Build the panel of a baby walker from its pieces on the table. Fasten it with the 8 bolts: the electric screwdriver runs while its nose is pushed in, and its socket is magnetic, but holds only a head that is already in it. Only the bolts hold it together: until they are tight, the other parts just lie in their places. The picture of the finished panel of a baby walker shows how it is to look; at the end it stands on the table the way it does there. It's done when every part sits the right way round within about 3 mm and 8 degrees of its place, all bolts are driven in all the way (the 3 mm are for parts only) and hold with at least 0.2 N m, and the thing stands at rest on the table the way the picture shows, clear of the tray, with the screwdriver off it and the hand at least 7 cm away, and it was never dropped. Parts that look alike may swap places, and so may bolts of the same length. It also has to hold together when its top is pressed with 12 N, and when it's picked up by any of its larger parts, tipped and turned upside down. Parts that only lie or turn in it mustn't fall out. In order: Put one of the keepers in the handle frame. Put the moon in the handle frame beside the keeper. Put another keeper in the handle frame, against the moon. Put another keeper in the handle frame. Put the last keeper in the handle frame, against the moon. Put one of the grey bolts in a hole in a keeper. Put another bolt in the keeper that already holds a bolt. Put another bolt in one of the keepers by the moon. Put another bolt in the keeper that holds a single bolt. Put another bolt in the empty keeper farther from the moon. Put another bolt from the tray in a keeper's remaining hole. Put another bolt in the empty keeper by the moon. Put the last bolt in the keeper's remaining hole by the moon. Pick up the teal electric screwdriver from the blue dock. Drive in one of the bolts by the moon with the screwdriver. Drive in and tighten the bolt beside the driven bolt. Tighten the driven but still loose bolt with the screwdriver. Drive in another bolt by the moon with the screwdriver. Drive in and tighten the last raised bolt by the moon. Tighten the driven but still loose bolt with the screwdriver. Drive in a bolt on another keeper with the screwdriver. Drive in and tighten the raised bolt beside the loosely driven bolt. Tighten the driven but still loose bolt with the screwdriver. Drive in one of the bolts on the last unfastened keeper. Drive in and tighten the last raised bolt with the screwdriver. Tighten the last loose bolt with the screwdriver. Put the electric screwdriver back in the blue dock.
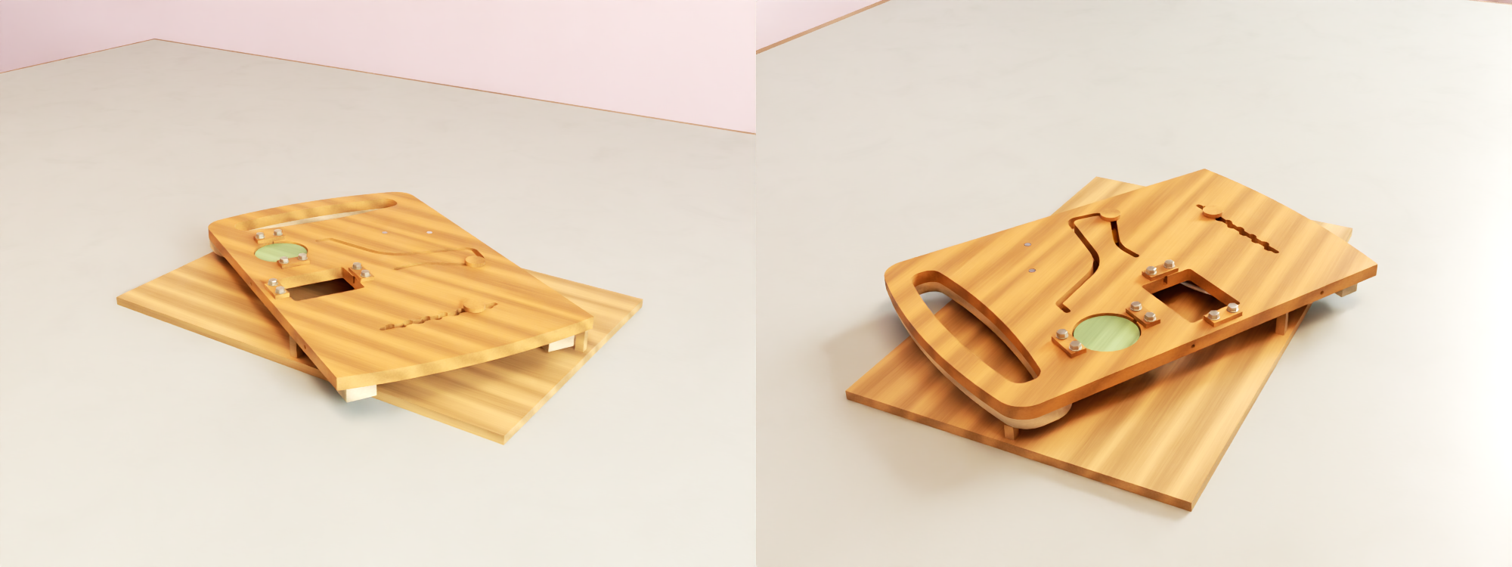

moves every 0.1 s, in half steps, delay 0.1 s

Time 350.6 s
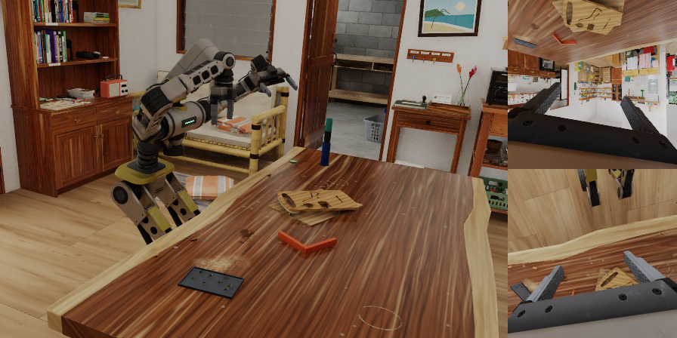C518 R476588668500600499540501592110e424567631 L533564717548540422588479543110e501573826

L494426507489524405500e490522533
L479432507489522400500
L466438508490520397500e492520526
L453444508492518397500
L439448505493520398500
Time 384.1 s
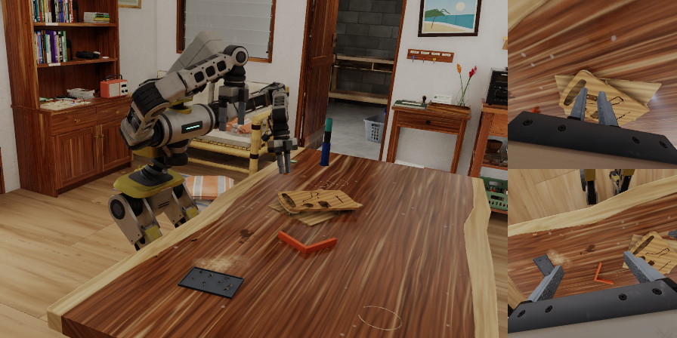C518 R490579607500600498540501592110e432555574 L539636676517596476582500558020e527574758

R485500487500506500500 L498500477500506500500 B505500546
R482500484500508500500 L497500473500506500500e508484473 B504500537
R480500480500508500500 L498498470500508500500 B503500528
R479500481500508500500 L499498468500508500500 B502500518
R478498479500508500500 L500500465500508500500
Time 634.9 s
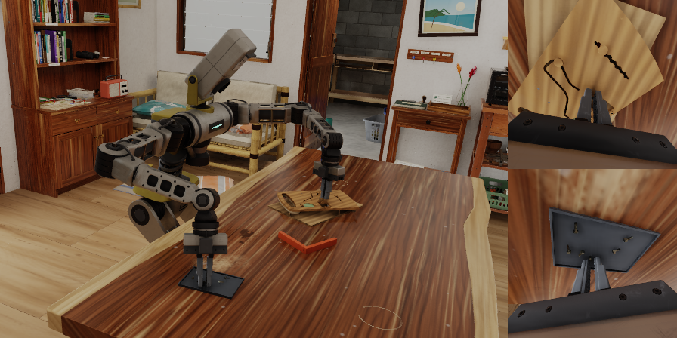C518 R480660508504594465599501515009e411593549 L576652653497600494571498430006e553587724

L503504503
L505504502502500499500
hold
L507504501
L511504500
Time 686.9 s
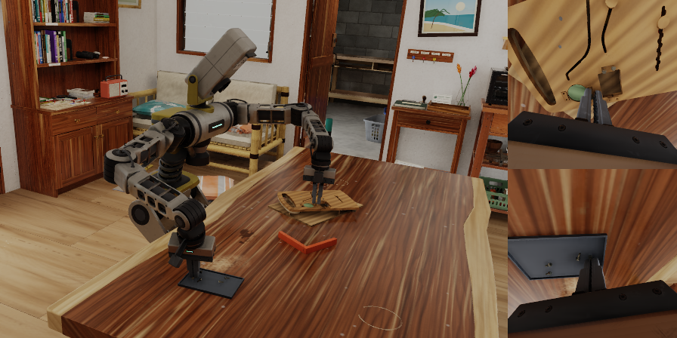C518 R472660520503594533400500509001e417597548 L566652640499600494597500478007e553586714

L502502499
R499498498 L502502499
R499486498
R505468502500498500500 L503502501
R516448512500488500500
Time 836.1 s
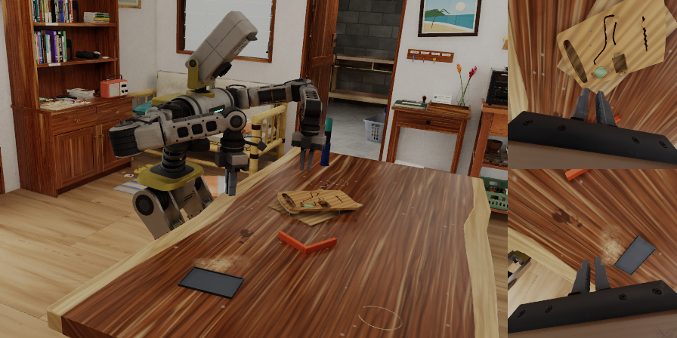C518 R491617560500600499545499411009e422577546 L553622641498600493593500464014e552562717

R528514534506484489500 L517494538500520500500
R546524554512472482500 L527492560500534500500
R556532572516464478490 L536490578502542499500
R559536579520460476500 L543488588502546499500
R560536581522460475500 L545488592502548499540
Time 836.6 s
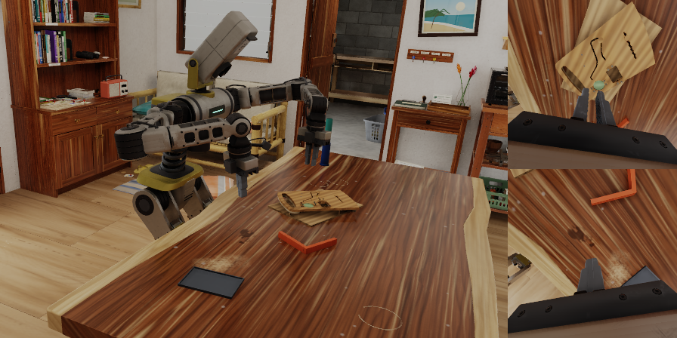C518 R500622571511599508562500421000e426579546 L559620653497600494583500444014e552563728

R560534581524460476500 L541488593502550499540
R561534580526460480500e546520500 L540488596502550499540e482500573
R563532579527460482500 L543486597502548499500
R564532581530458483500 L546486600502548499500
R568534581530458484500 L544488601502550499500
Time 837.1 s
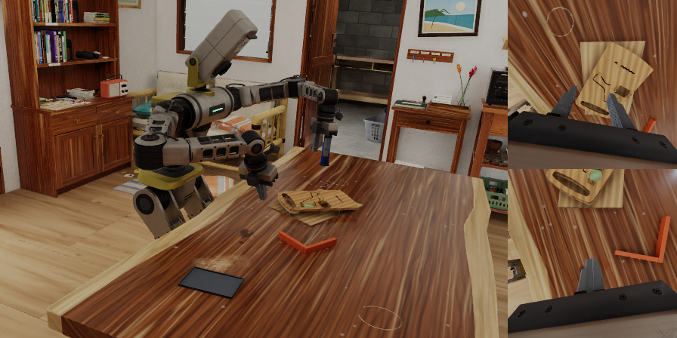C518 R518632595521589540588500453000e438585546 L571616681496600497546500411056e548564748

R568536581529460487500 L542488602501550497500
R566540580531460491500 L542488600501548497500
R563542579532460493500 L539486599500548500500
R566540580533460494500 L536486596500550500500
R562536576529464496500 L529484596501550497500
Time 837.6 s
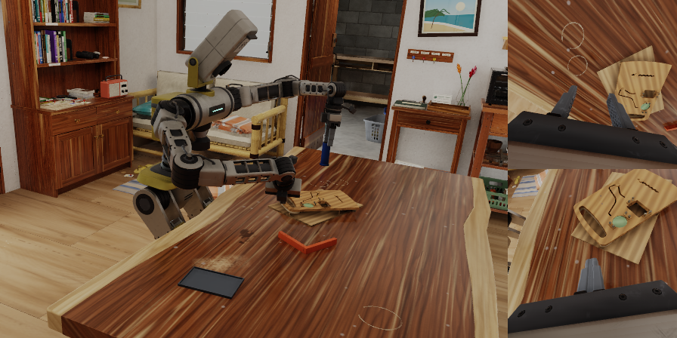C518 R536643617506572569600501490000e461599554 L582612709496600499502499400056e540567763

R554534568525468498500 L524482599501550497500
R536528547518476501500 L522482600501550497500
R519520524511488500500 L524484599499548498500
R505512507504496498500 L522486600499548498500e473498527
Re504496500 L519486603499550498500
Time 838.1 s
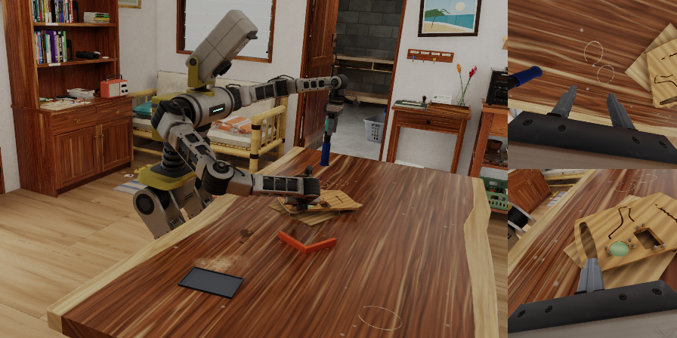C518 R545650630489558581599500513000e481608571 L589608735498600500458500409056e532569774

L515488605502550499500
R502500499 L512490602502550499500
L511490600499550498500
L512488602499548498500
L511488604500548500500
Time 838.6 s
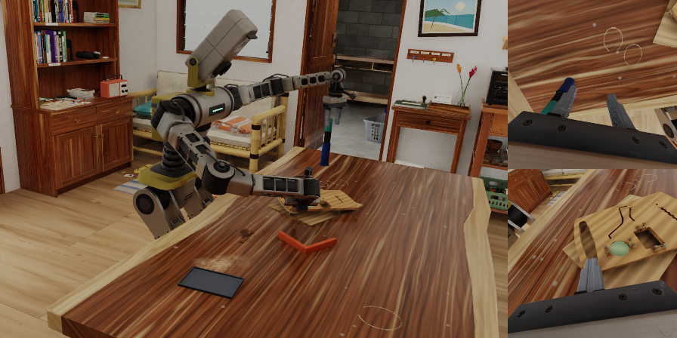C518 R545650630489558581599500513000e482608571 L592605761500600500425500434056e526569780

L512486602500550500500
L512486591499546498500
L510488577501540497500
L508490558502530499500
L505494537502520499500
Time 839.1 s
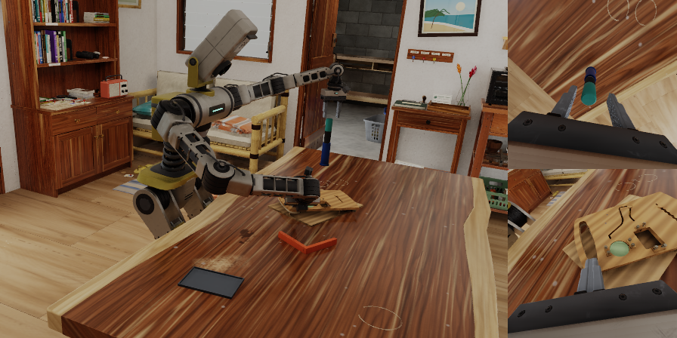C518 R545650630489558581599500513000e482608571 L595602786501600499404500471056e526568779

L503496516
L502498505
L503500501500500500500
hold
hold
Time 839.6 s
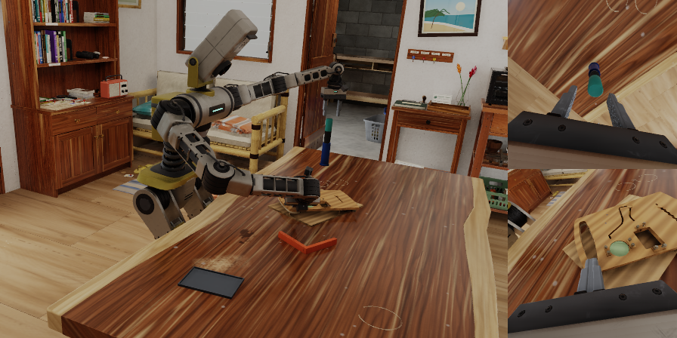C518 R546650630489558581599500513000e482608571 L595601792501600500402501479056e528567778

L499500498
hold
hold
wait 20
L498504501
R501504502 L496514500
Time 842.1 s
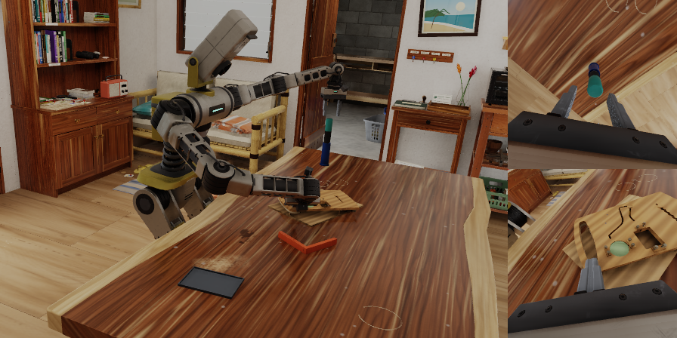C518 R545650630489558581599500513000e482608571 L595601792501600500402501479056e527567778

R499506503 L495528498
R499506503 L496544500
R501506502 L497556499
R501506502 L497560499
R501504502 L499560498
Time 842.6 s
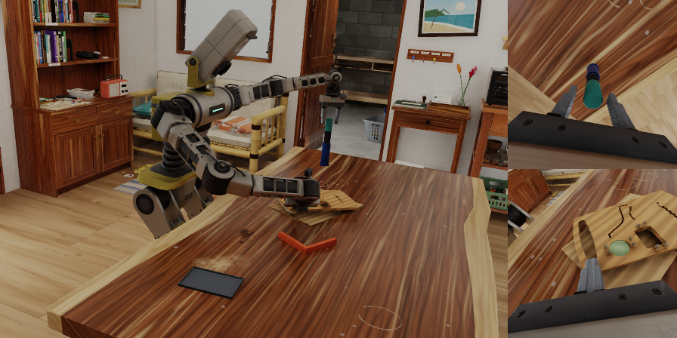C518 R546652631489558581599500513000e482609571 L594612791501600500402501479056e525571781

L499558498
L500550500
L499534503
L498520501
hold
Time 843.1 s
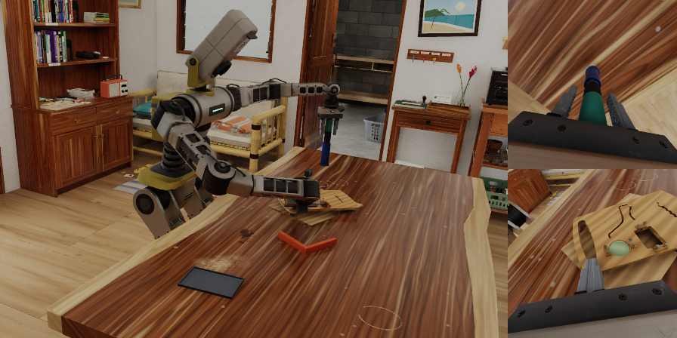C518 R546652631489558581599500513000e482609571 L594624791501600500402501479056e522574782

hold
hold
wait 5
L500500500500500500460
L500500500500500500460
L500500500500500500460
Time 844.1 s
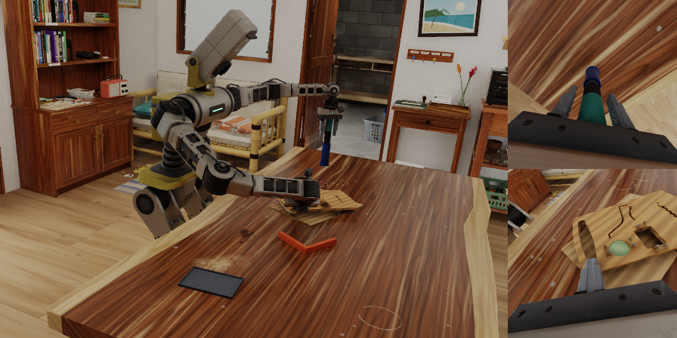C518 R546652631489558581599500513000e482609571 L594625791501600500402501479054e522574783

L500500500500500500468
hold
L500496500
L500488500
L501470502
L503452501
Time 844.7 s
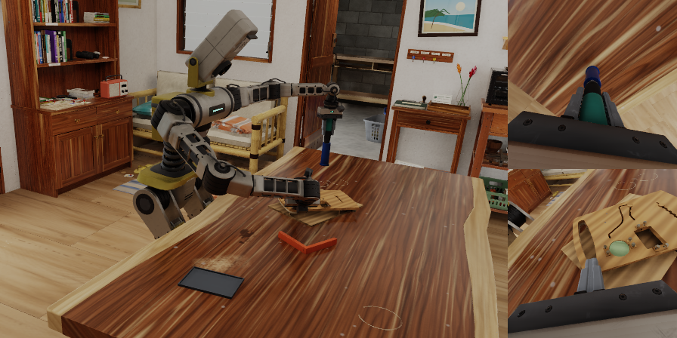C518 R546652631489558581599500513000e482609571 L594623792501600500402501479032e522574783

L503436501
L503426501
L502424499
L500426496
L498436490
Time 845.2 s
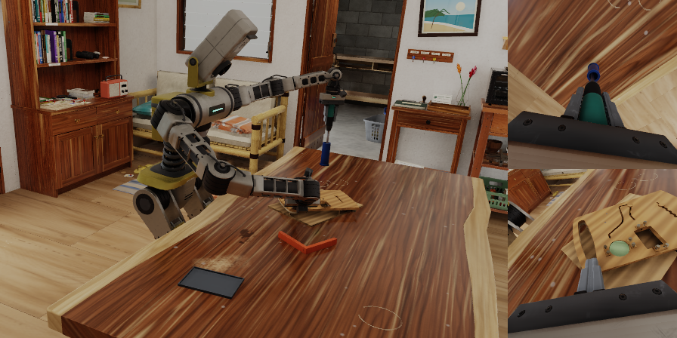C518 R546652631489558581599500513000e482609571 L594605792501600499402501479032e525570780

L495448485
L489462465501498502500
L478472435500494500500
L472482412500492500500
L469494404500490500500
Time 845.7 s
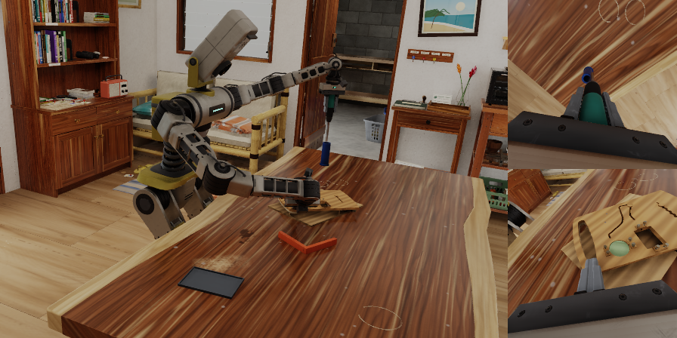C518 R546652631489558581599500513000e482609571 L592595784501600500403501477032e525568780

L470504402498490501500e487502510
L471508404498490501500
L472508401498488501500
L472510401498488501500
L472508401498490501500
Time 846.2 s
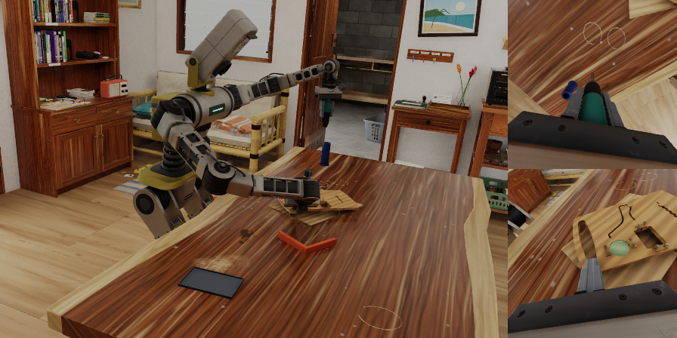C518 R546652631489558581599500513000e482609571 L583596755501600500406501467032e522569782

L471510399498490501500
L470510397498490501500
L470508397499490503500
L470508397498488501500e530480469
L470512397500488500500
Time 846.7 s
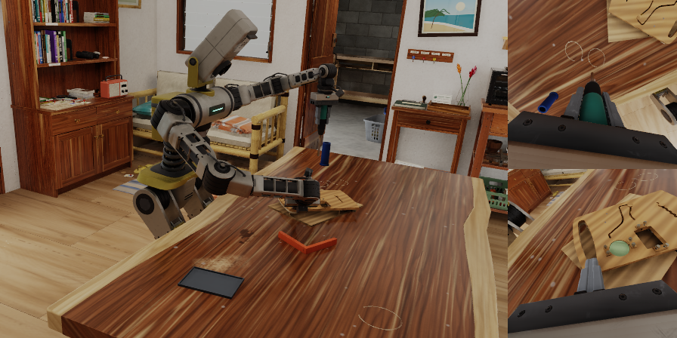C518 R546652631489558581599500513000e482609571 L575598728501600500409500458032e527568778

L469510400500490500500
L470510402498490501500
L473508403498490501500
L474508406500490500500e537480445
L475508404500490500500
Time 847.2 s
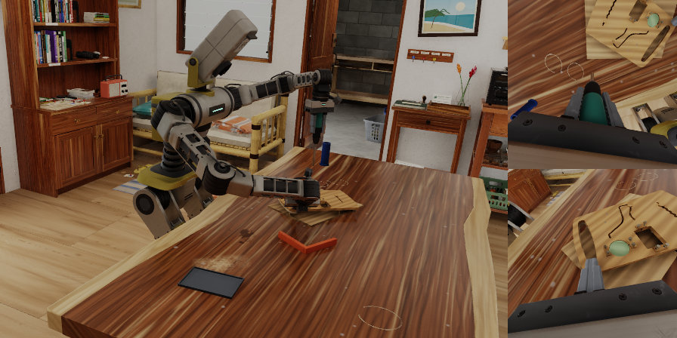C518 R546652631489558581599500513000e482609571 L568601704500600500413500450032e537564767

L474510402498490501500
L471512399498490501500
L469510400499488498500e529482422
L469508400499488498500
L470506402500490500500
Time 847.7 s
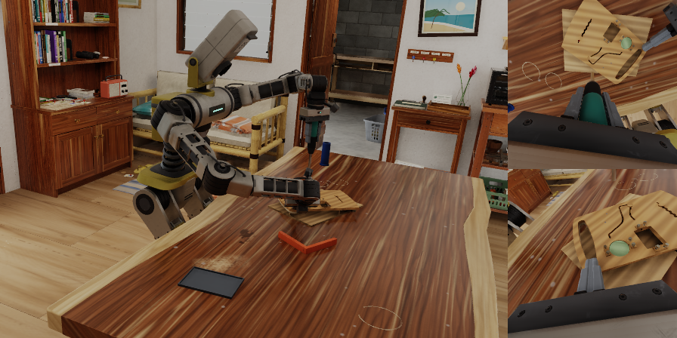C518 R546652631489558581599500513000e482609571 L560605674501600500419501441032e547559747

L471506404500490500500
L470504402500490500500
L473512414498492501500e504492420
L481524432
L489526461499498498500
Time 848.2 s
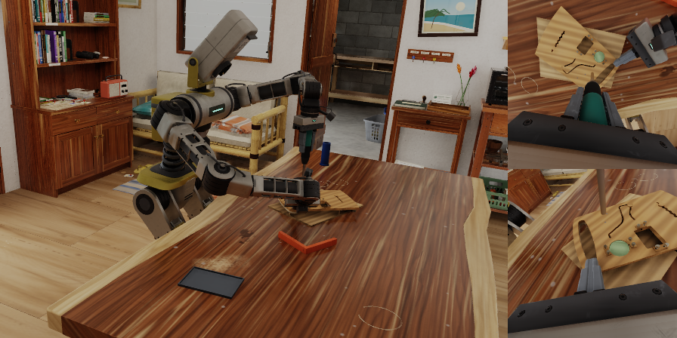C518 R546652631489558581599500513000e482609571 L552608649500600500425500434032e551556723

L495522483499498498500
L498512496
hold
hold
hold
hold
